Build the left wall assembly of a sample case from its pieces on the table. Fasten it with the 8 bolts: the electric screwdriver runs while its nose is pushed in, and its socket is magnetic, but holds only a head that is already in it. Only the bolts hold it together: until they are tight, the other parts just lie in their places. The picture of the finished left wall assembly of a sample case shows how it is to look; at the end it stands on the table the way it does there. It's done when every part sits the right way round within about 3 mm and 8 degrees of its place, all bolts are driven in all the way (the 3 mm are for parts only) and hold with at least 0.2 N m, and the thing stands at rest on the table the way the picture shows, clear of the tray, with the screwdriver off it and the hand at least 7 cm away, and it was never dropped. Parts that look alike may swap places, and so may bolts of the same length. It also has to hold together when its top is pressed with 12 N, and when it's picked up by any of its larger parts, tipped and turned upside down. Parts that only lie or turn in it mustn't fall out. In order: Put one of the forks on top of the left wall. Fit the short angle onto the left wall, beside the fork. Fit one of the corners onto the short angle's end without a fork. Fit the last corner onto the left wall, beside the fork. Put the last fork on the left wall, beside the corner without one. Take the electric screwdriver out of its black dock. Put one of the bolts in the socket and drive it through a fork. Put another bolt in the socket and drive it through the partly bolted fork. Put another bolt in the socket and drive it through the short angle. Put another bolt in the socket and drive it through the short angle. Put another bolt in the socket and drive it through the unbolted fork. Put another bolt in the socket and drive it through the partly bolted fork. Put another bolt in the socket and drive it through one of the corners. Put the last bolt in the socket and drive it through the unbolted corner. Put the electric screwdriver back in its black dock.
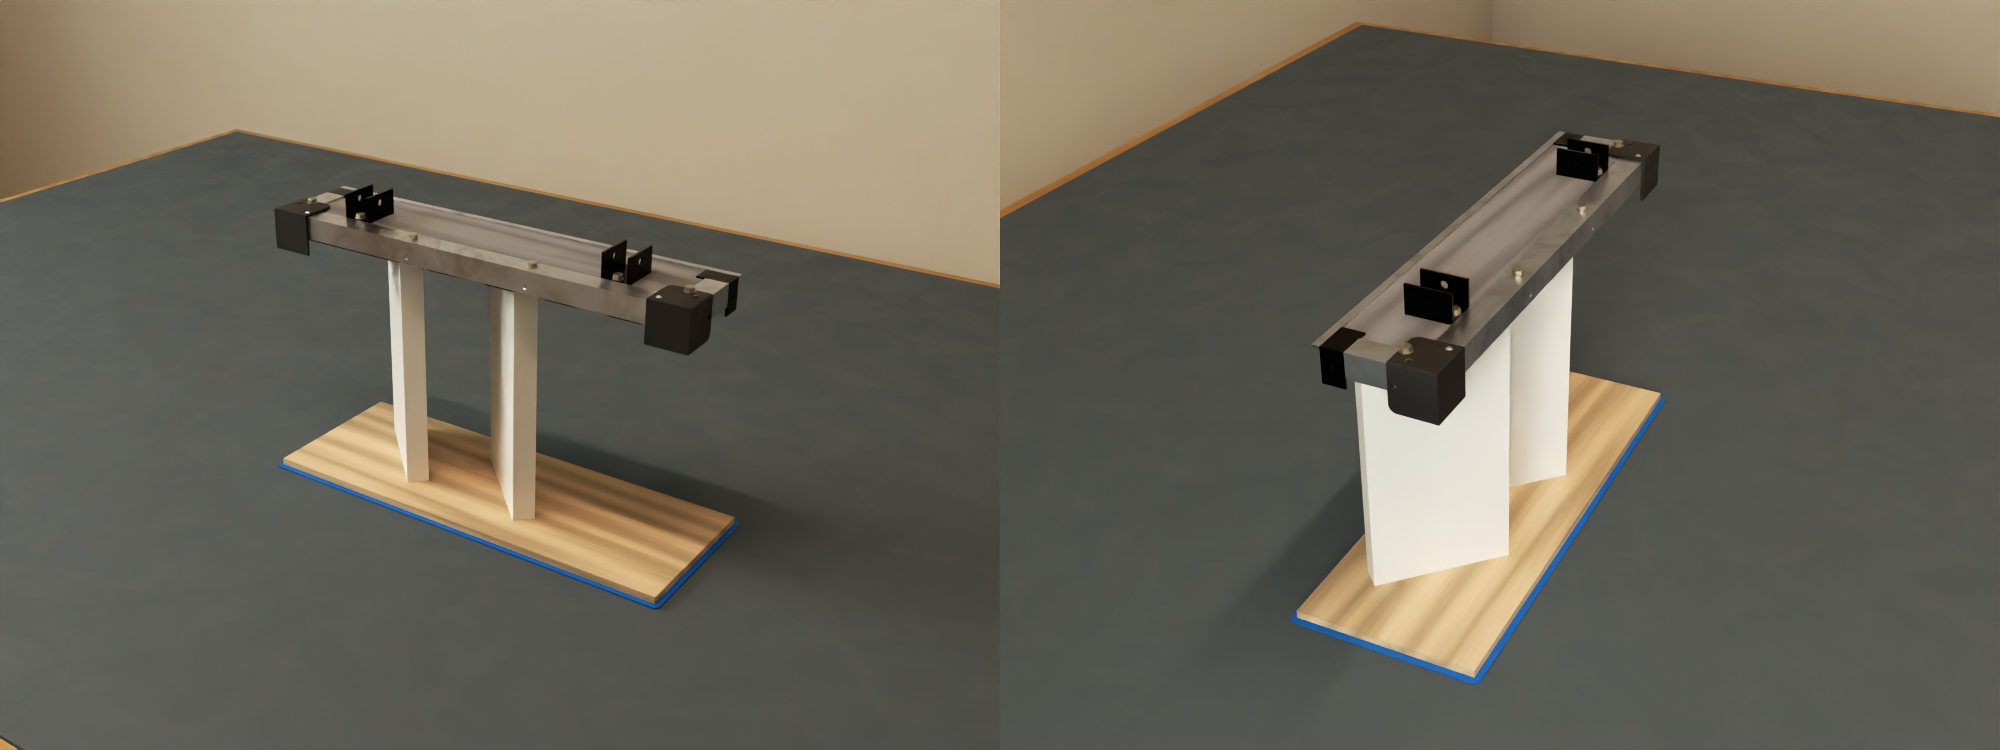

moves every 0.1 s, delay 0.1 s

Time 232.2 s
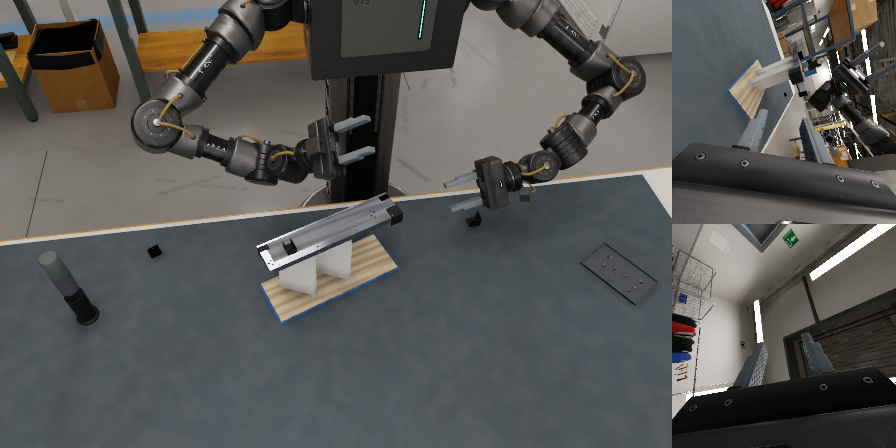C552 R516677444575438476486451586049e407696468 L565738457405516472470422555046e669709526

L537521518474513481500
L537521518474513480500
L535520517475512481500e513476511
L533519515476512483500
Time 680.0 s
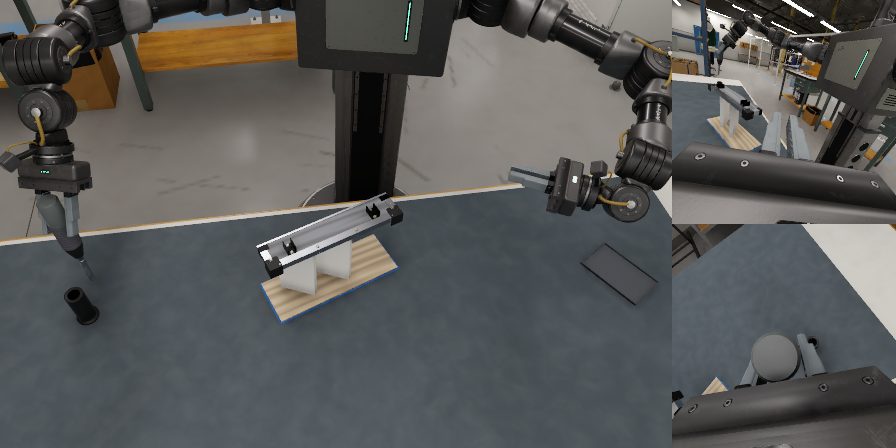C552 R374701402494583444402506520037e381654500 L587702444407500536536500593009e665676489

R476509497504510503500
R486511498502506502500
R494514499
R499513500
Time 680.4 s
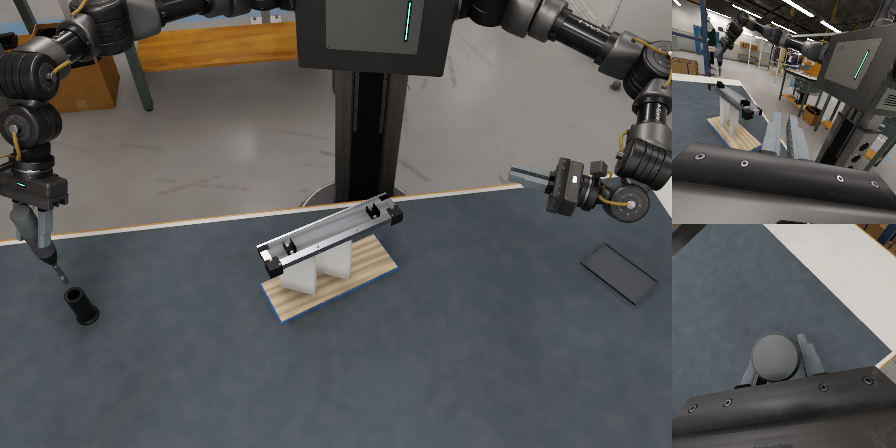C552 R363706400482585451406500535037e387653493 L587702444407500536536500593009e665676489

hold
hold
R501498501500500501500
hold
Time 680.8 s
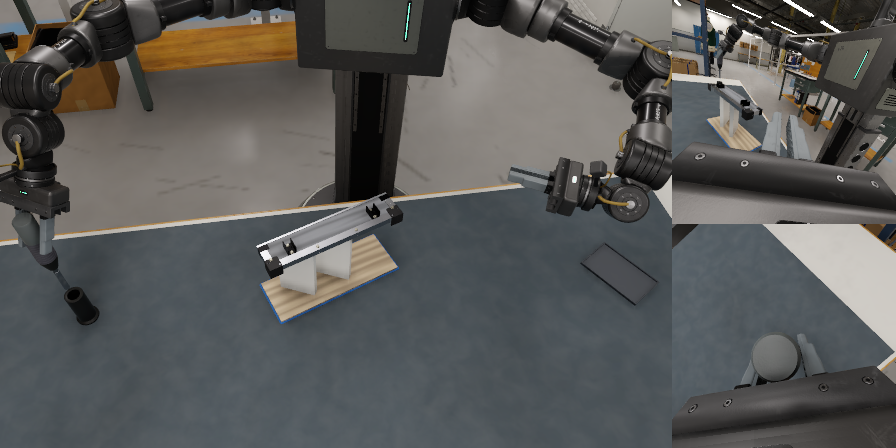C552 R362709400482585451406500535037e387655493 L587702444407500536536500593009e665676489

hold
hold
hold
hold
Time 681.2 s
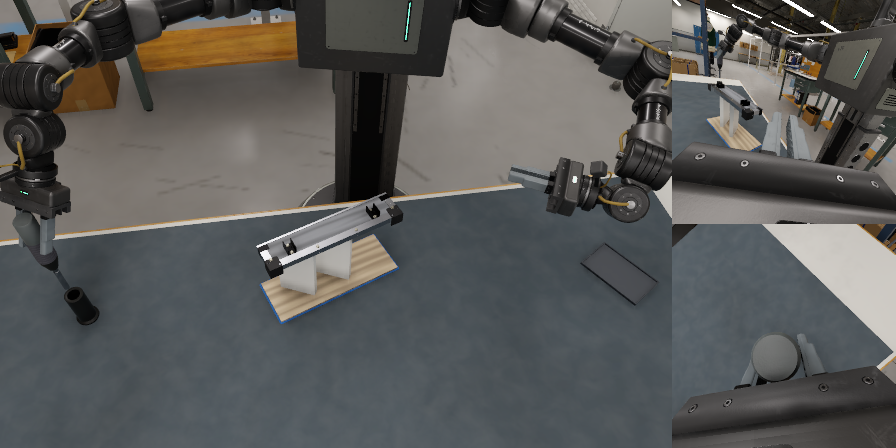C552 R362710400481585451406499535037e387655493 L587702444407500536536500593009e665676489

hold
R501498500
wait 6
R501503500
R501511500
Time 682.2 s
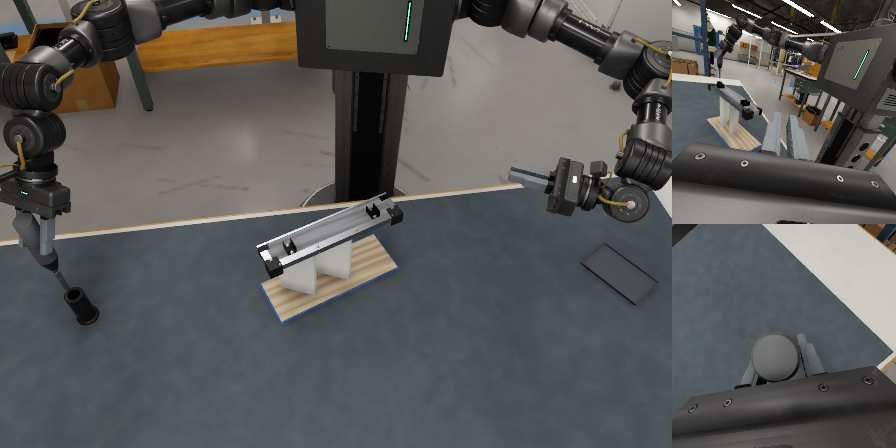C552 R362710400481585451406499535037e387655493 L587702444407500536536500593009e665676489

R501522499
R500528499
R500533500
R500534501
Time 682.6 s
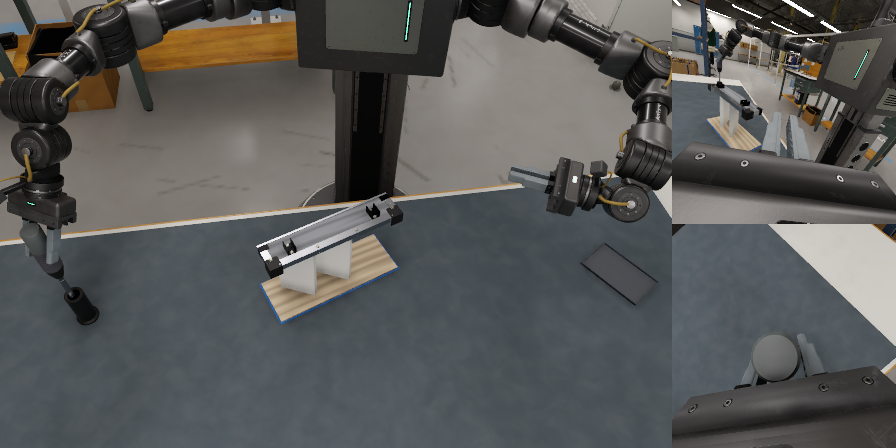C552 R363718399481585451406499535037e386660493 L587702444407500536536500593009e665676489

R501533502
R501528502
R501522501
R501516501
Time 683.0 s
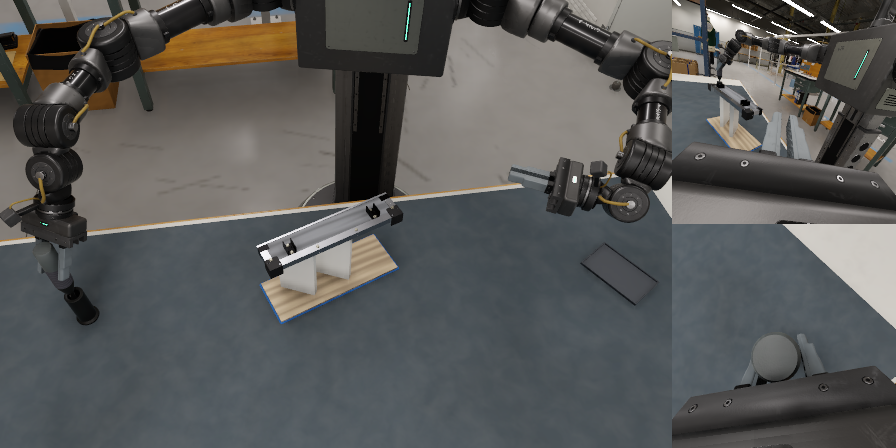C552 R362732400481585451406499535037e386668494 L587702444407500536536500593009e665676489

R501509501
hold
R500499501500501500500
hold
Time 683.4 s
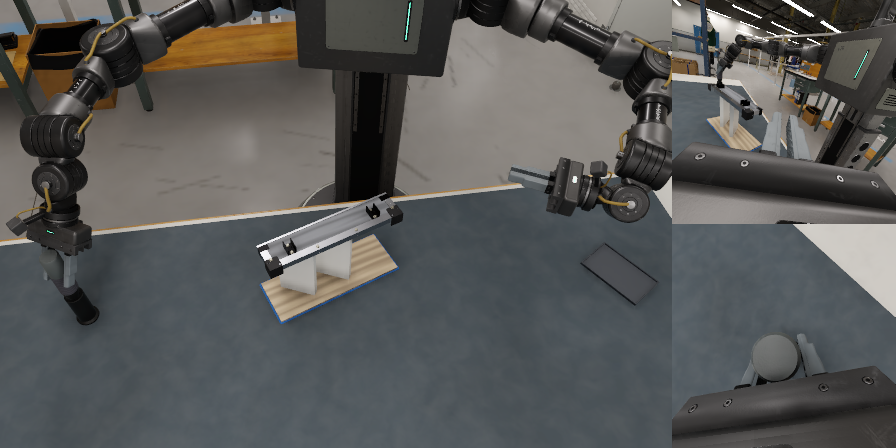C552 R363737400481585451406500535037e386671494 L587702444407500536536500593009e665676489

hold
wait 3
R500500501
hold
R500501501
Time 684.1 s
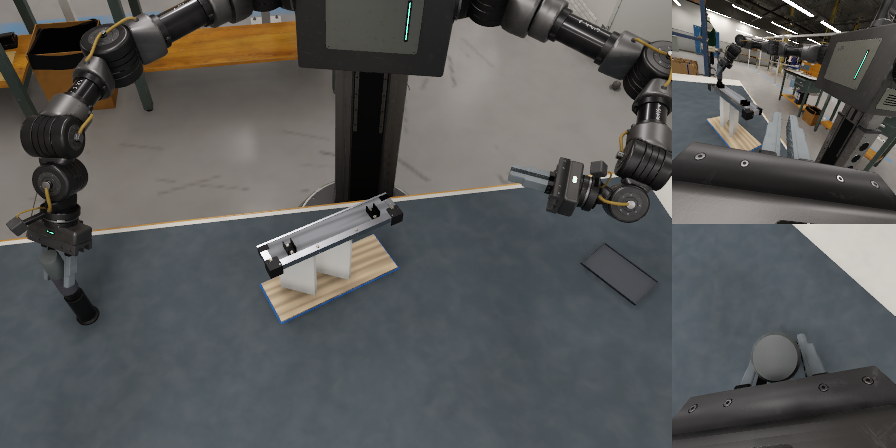C552 R363737400481585451407500536037e386671493 L587702444407500536536500593009e665676489

hold
hold
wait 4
Re501507499
R500500500500500500533
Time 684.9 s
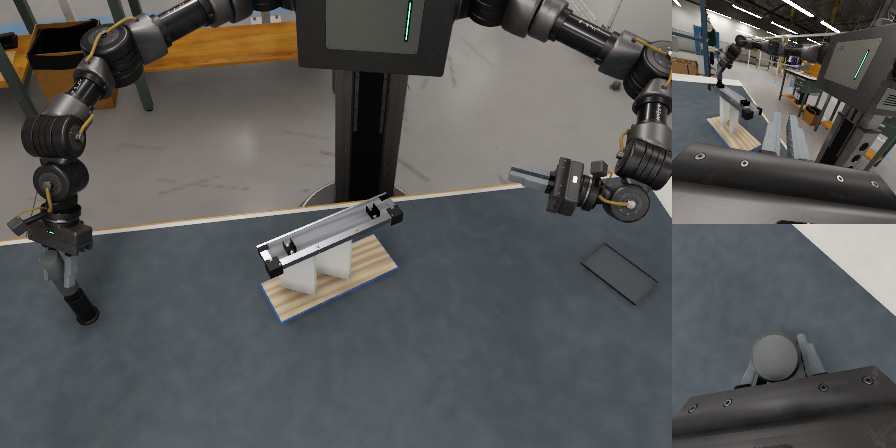C552 R363737400481585451407500536037e386671494 L587702444407500536536500593009e665676489

R500502500
hold
hold
hold
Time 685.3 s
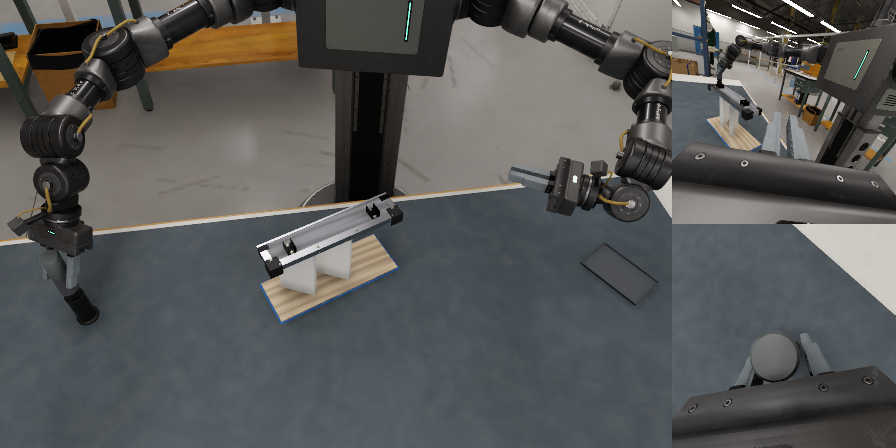C552 R363738400481585451407500536053e386673494 L587702444407500536536500593009e665676489

R500499500
hold
R500494503
R502487506
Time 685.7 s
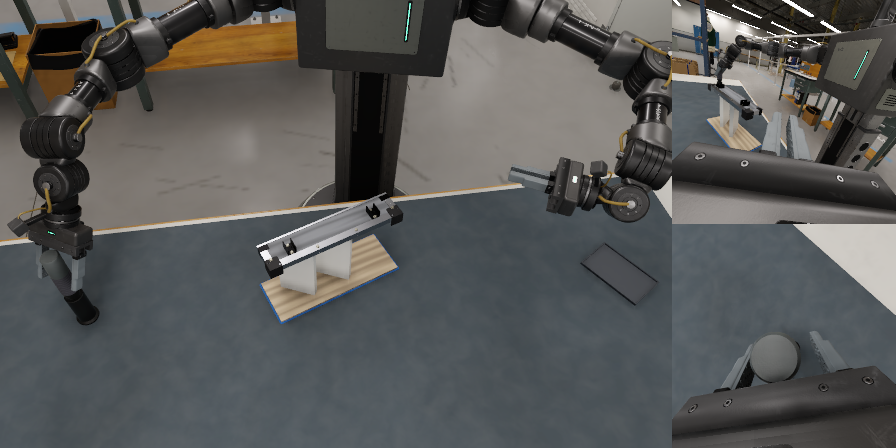C552 R363738400481585451407500536070e386673494 L587702444407500536536500593009e665676489

R504478510
R506471513
R505464515
R506458515
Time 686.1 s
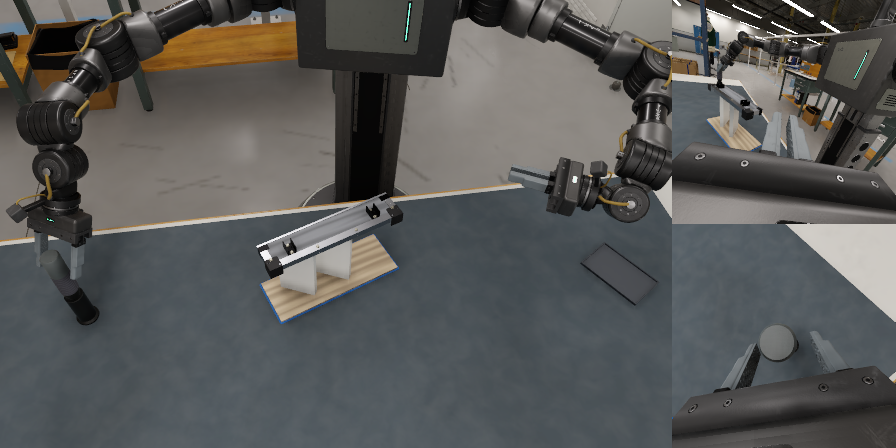C552 R364730403481585451407500536070e382670498 L587702444407500536536500593009e665676489

R506458512
R505462510
R504468507
R503476505e500483501
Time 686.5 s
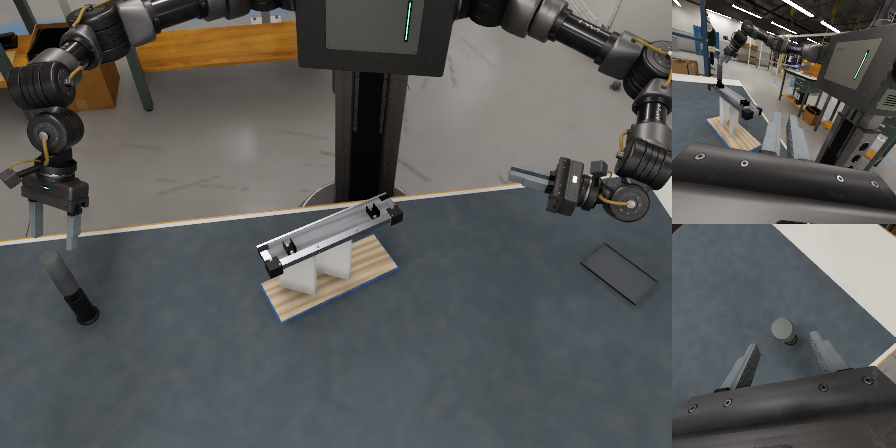C552 R366713408481585451407500536070e379663502 L587702444407500536536500593009e665676489

R501485503
R500493502
hold
hold
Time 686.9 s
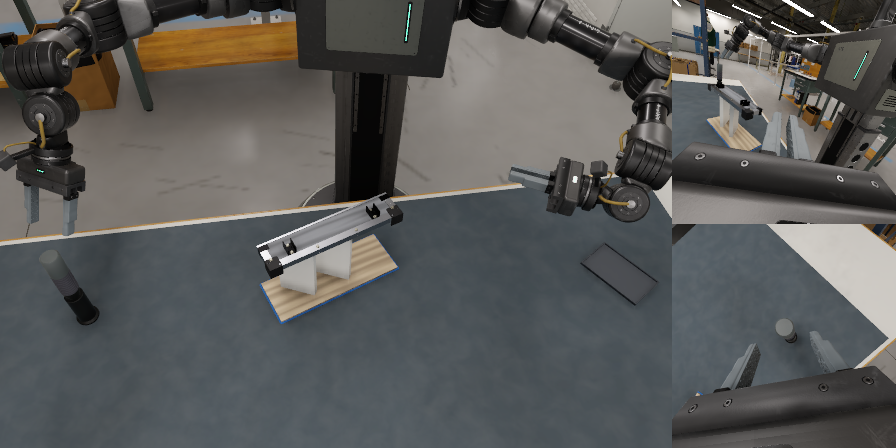C552 R367706410481585451407500536070e379658503 L587702444407500536536500593009e665677490

hold
hold
hold
hold
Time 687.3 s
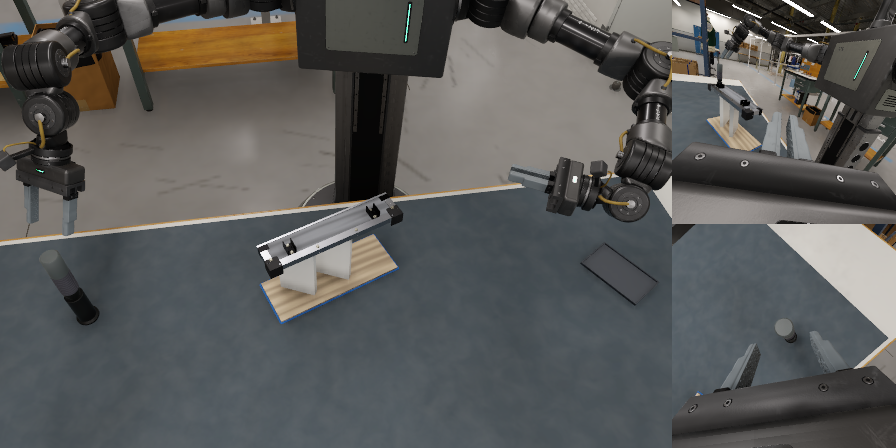C552 R367706410481585451407500536070e379658503 L587702444407500536536500593009e665677490

hold
hold
hold
hold
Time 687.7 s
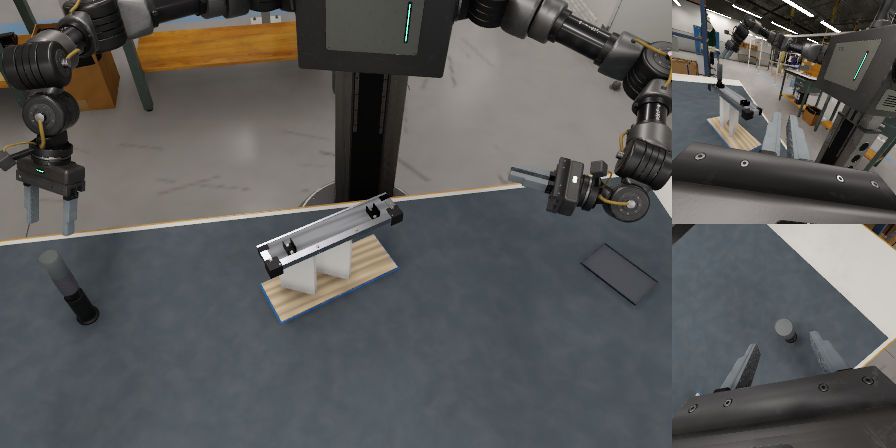C552 R367707410481585451407500536070e379658503 L587702444407500536536500593009e665677490

hold
hold
hold
hold
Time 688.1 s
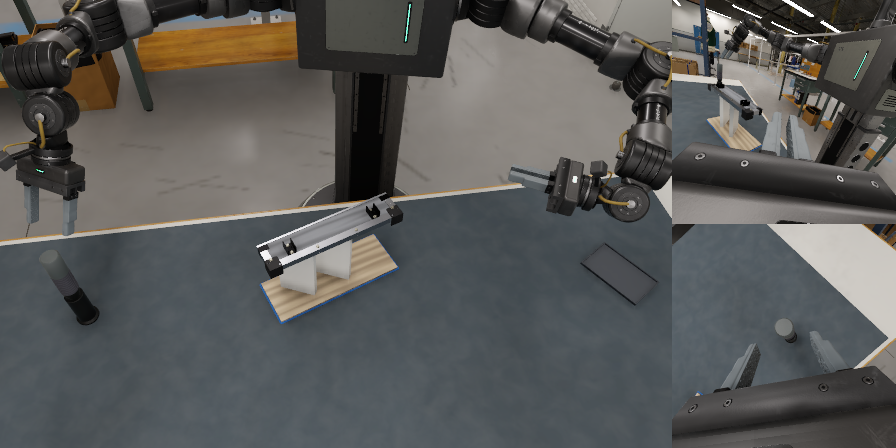C552 R367707410481585451407500536070e379658503 L587702444407500536536500593009e665677490

done
